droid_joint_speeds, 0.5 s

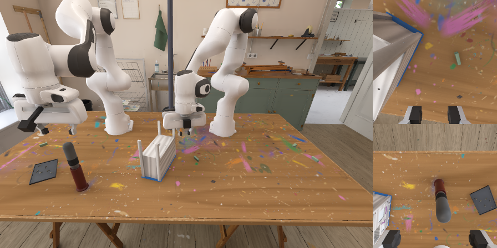R joints 4 2 0 121 0 57 5, 607 -316 303, 0 0 -100, 0 -100 0, 80. L joints 53 -7 -14 155 -11 29 -118, 383 101 174, 8 1 -100, -25 97 -1, 30. Camera 1107 109 591, -89 0 -45, -1 100 1

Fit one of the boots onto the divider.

[0.00, 0.00, 0.00, 0.00, 0.00, 0.00, 0.00, 0.00, 0.01, 0.20, -0.17, 0.12, 0.73, -0.14, -0.27, 0.63]
